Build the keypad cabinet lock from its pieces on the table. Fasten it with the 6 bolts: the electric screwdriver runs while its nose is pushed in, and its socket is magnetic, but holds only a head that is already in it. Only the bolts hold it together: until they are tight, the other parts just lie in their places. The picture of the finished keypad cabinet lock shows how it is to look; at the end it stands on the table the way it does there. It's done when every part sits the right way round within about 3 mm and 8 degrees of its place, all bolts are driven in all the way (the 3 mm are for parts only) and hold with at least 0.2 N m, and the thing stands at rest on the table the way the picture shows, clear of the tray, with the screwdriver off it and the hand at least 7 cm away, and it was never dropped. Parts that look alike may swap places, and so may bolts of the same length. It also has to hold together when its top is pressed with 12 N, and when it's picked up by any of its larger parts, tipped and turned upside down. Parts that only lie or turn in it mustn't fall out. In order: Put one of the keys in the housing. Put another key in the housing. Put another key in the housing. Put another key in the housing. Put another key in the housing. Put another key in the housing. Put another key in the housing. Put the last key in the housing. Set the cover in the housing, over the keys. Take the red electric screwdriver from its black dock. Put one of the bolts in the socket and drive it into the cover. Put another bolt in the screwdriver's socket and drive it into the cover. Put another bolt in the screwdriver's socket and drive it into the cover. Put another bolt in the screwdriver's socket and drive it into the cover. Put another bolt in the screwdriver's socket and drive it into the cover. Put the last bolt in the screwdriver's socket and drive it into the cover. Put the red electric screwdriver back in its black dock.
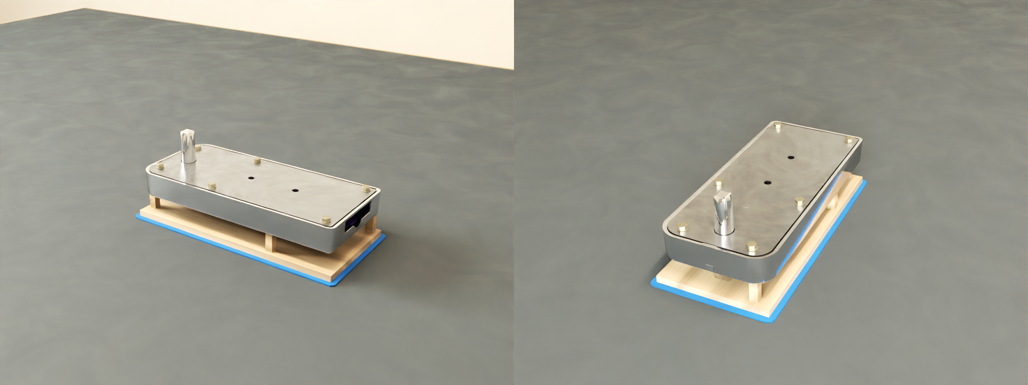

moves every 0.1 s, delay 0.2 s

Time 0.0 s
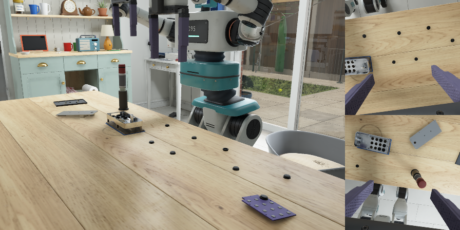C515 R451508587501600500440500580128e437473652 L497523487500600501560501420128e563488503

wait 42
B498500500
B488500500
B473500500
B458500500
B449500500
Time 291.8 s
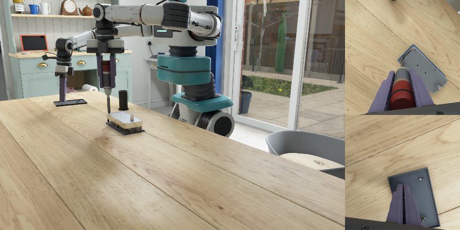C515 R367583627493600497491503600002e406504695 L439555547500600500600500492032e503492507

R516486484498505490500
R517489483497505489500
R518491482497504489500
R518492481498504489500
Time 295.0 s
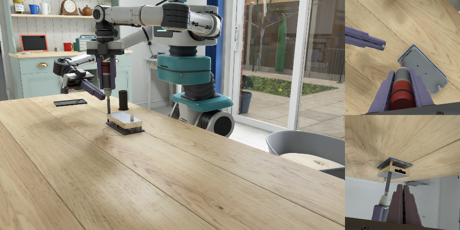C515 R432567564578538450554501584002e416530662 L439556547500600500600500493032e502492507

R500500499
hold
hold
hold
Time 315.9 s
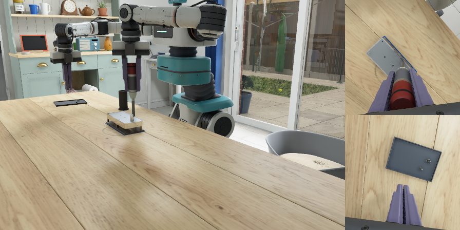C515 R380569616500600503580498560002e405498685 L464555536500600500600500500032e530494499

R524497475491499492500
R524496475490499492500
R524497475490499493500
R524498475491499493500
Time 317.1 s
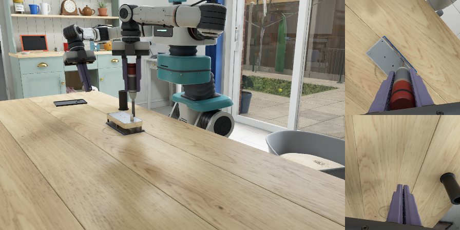C515 R413565583532588464577498564002e406509681 L464556536500600500600500500032e530493499

R524501476491499493500 L500504500
R522502477491499493500
R520502478491499494500
R517502480492499495500 L500504500
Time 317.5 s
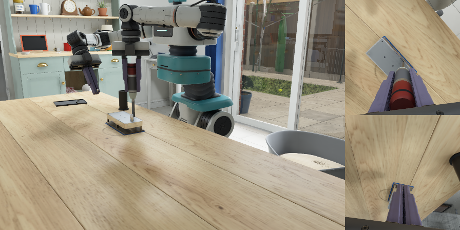C515 R424566573542578453576499565002e408516678 L464556536500600500600500500032e530493499

R515503484494499495500e502509495
R511504488496500496500
R507502491497500498500
R505501495498500499500
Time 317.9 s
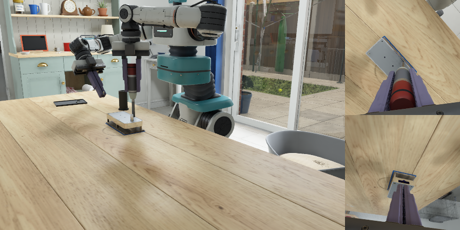C515 R431567566548570446575499566002e409521676 L464556535500600500600500500032e530494499

hold
L500504500
hold
hold
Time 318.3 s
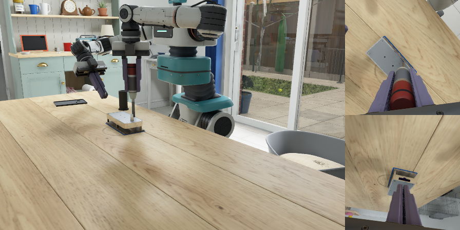C515 R432567564548568445575500566002e409522676 L464556536500600500600500500032e530494499

hold
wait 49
L500501500
L500494500
L498484502
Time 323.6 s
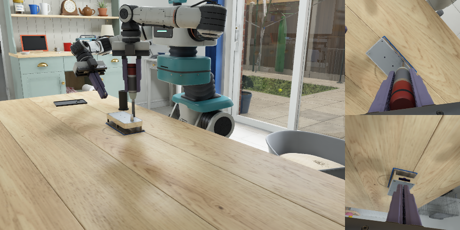C515 R432567564548568445575500566002e409522676 L464556536500600500600500500032e530494499

L493471507
L486465512
L478466518e469481508
L472470522
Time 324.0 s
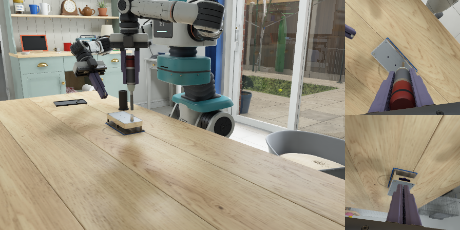C515 R432567564548568445575500566002e409522676 L461545538500600500600500500032e525490500

L469473525
L468478527
L467484529
L467490528
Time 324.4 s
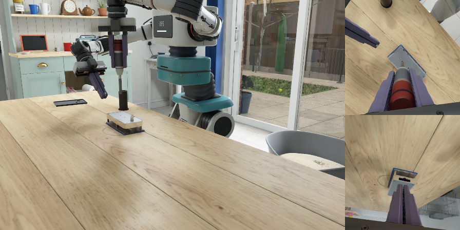C515 R432567564548568445575500566002e409522676 L448533549501600500600499500032e507483507

L470497525
L476504520
L486510512e488500508
L494510505
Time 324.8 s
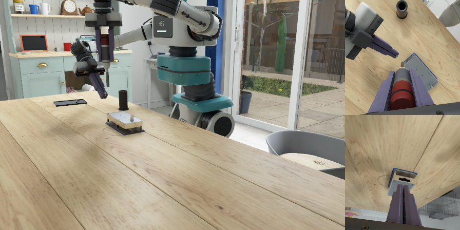C515 R432567564548568445575500566002e409522676 L435532560501600500600499500032e492480515

L498506501
hold
hold
hold
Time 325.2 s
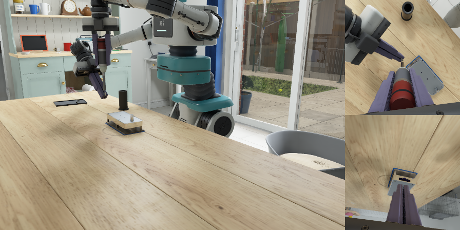C515 R432567564548568445575500566002e409521676 L433535561500600500600500500032e491481516

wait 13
L500499501
L501501503
L501504504
L501505505
R500499500 L501504504
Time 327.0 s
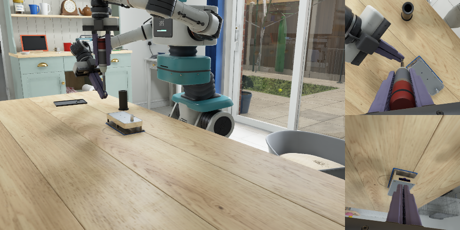C515 R432567564548568445575500566002e409521676 L433535562500600500600500500032e491481516

L500503502
L500503501
L500502500
L501502500
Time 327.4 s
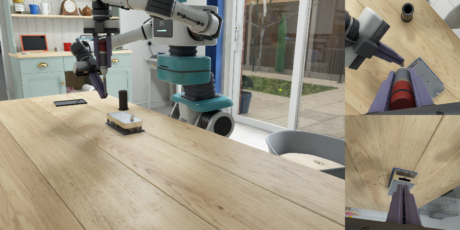C515 R432567564548568445575500566002e409521676 L433537563500600500600500500032e491482516

hold
hold
L500501500
hold
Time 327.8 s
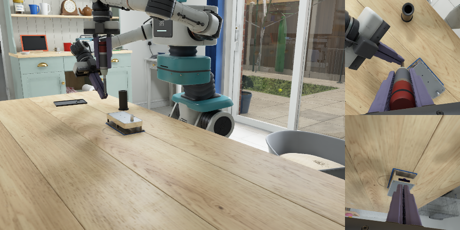C515 R432567564548569446575500566002e409521675 L433538563500600500600500500032e491482516

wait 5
R500498500499500499500
L500501500500498500500
L500501500500481500500
L500500500500461500500
L501500501500452500500
L502500501500450500500
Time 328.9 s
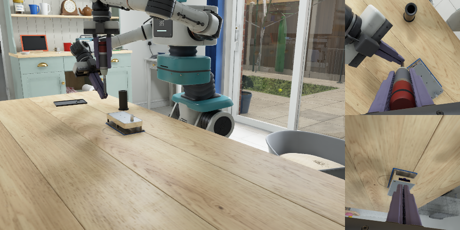C515 R432567564549568445575500566002e409521675 L433538563500600500598500520032e491481516

R499500500 L501500501501450500500e503492501
L500500501501450500500
L500499501500450500500
L500499501500455500500
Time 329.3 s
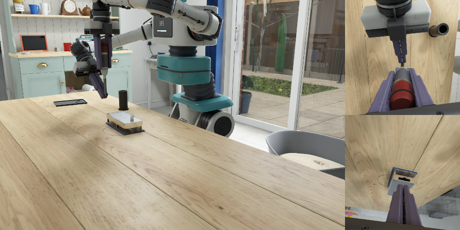C515 R432567564549568445575500566001e409522676 L433538563500600500557500583032e492478517

L500499500501489500500
L500499499501528499500
L501500499500546499500
L502500499500549499500
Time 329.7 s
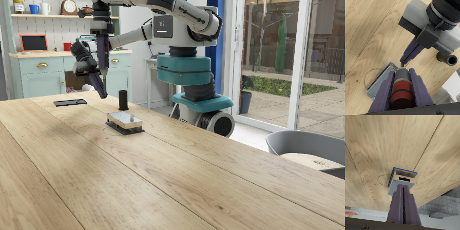C515 R432567564549568445575500566001e409522676 L433538563499600500525501597032e492478517

L502499500500550499500e499504499
L501499501500550499500
L500500501500550499500
L500500501500547499500
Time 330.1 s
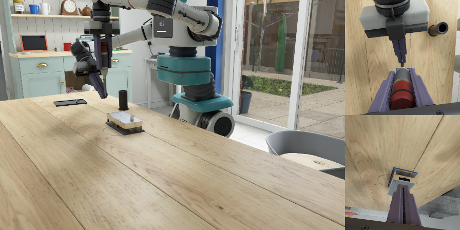C515 R432567564549568445575500566001e409522676 L433538563499600500585501553032e491481516

L500499500500522499500
L500500500500495499500
L500500500501494499500
L501500500500505500500
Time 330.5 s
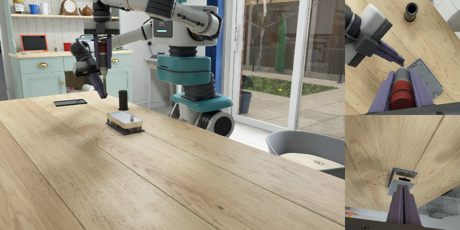C515 R432567564549568445575500566001e409522676 L433538563500600500600500509032e491482516

L501500500500506500500
hold
hold
hold
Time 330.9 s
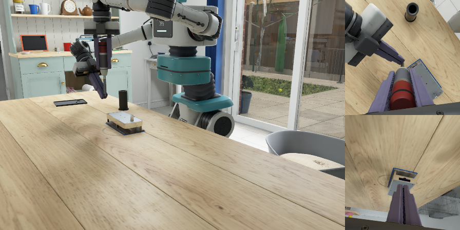C515 R432567564549568445575500566000e409522675 L433538563499600500600501507032e491483516

hold
L500499501500501499500
hold
L500500501500500500500
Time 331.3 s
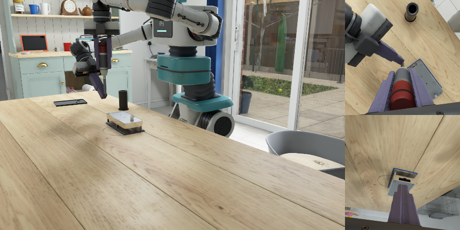C515 R432567564549568445575499566000e409522675 L433538563500600500600500507031e491483516

hold
hold
hold
hold
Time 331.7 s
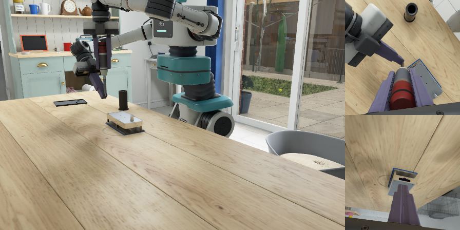C515 R432567564548568445575500566000e409522676 L433538563500600500600500506031e490483516

hold
hold
hold
hold
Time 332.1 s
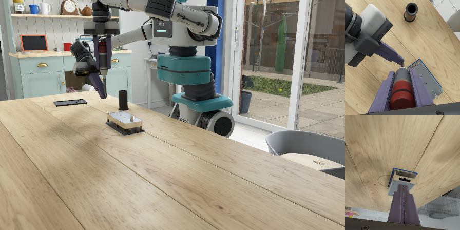C515 R432567564549568445575500566000e409522676 L433538563500600500600500506031e490483516

hold
hold
hold
hold
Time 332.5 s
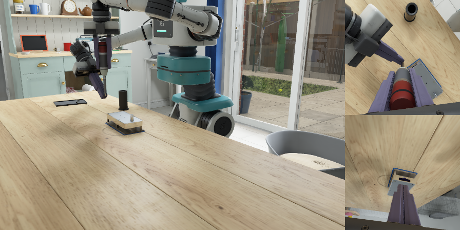C515 R432567564549568445575499566000e409522675 L433538563500600500600500506031e490483516

hold
hold
hold
hold
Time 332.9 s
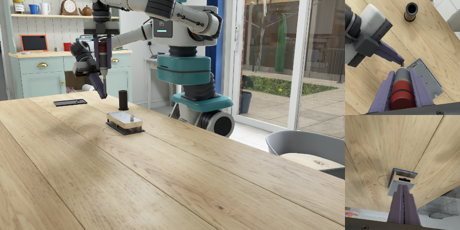C515 R432567564549568445575500566000e409522675 L433538563500600500600500506031e490483516

hold
hold
hold
hold
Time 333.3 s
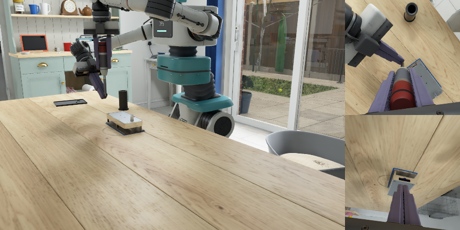C515 R432567564549568445575500566000e409522676 L433538563500600500600500506031e490483516

hold
hold
hold
hold
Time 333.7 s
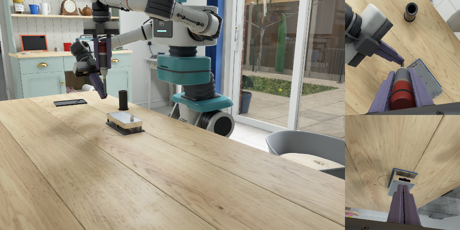C515 R432567564549568445575500566000e409522676 L433538563500600500600500506031e490483516

hold
hold
hold
L501500500
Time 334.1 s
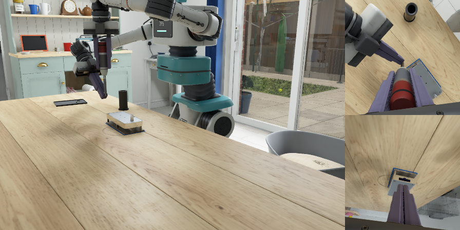C515 R432567564549568445575500566000e409522676 L433538563500600500600500506031e490483516

hold
hold
hold
hold
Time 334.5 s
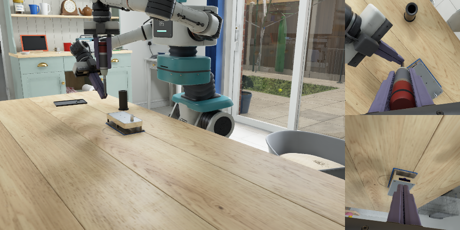C515 R432567564549568445575500566000e409522675 L433538563500600500600500506031e491483516

hold
hold
hold
hold
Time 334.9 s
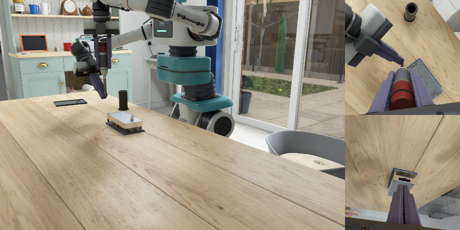C515 R432567564549568445575500566000e409522676 L433538563500600500600500506031e491483516

hold
hold
hold
hold
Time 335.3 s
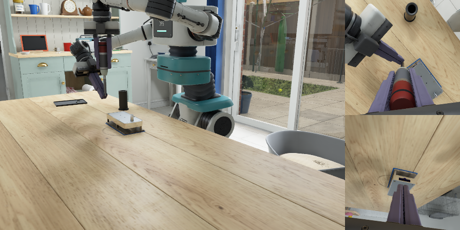C515 R432567564549568445575500566000e409522675 L433538563500600500600500506031e491483516

hold
hold
hold
hold
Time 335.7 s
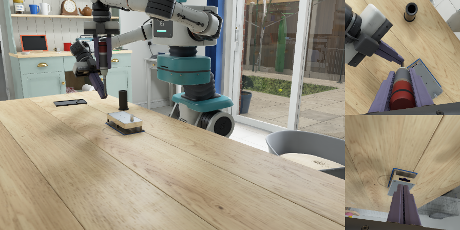C515 R432567564549568445575500566000e409522675 L433538563500600500600500506031e491483516

R500500500500500500514
R500499500500500500510
R500499500
hold
hold
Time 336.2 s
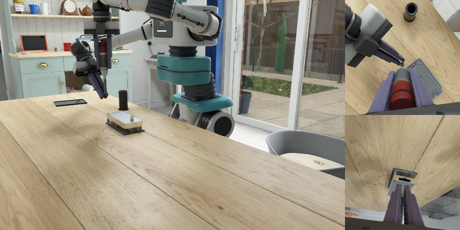C515 R432567564549568445575500566014e409521675 L433538563500600500600500506031e491483516

hold
R499499502 L501498499
R493494508501499502500 L504497494
R486489517503498505500 L509495488
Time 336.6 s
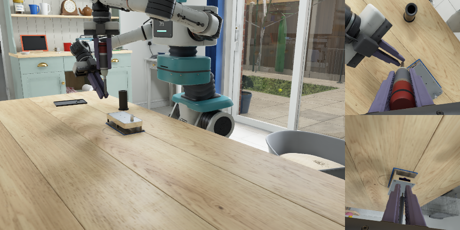C515 R432567564549568445575500566010e409522676 L433538563500600500600500506031e491483516

R479488527506496508500 L514494482e518497488
R474491536509495510500 L516495478
R472495540510495511500 L517496474
R470499542510495512500 L518496472
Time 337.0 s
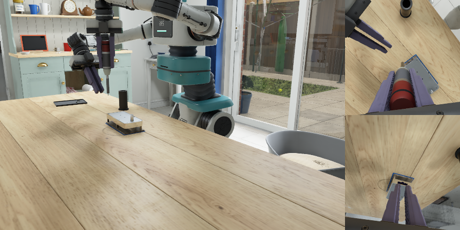C515 R423562576543577453572502570010e407514681 L439537556500600500600500506031e498482511

R469502543510494512500 L518497471
R470503543510494512500 L518499470
R470505543509495512500 L517501470
R470507543510495511500 L516502470
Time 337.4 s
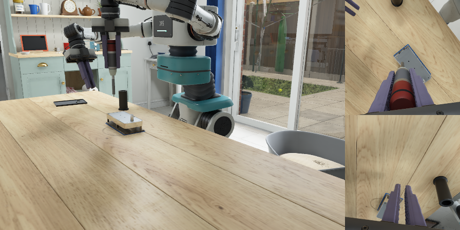C515 R409563594530590468565505576010e406507689 L447536543500600500600500506031e510484505

R470509543510494511500 L516503471
R470511542510494512500 L516506471e527504493
R470514542510495512500 L516509471
R471516541510495512500 L515511473
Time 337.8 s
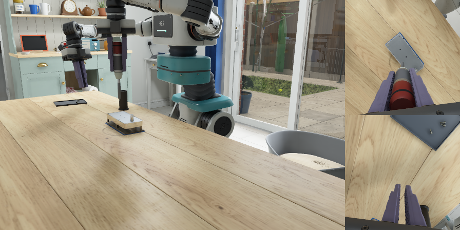C515 R395567613515597484557505582010e406503696 L454538530500600501600500506031e522487501

R471519540510495512500e503496515 L513515476
R474523538509495512500 L511518480
R479526531508495511500 L507519487
R485527522507496509500 L503517494
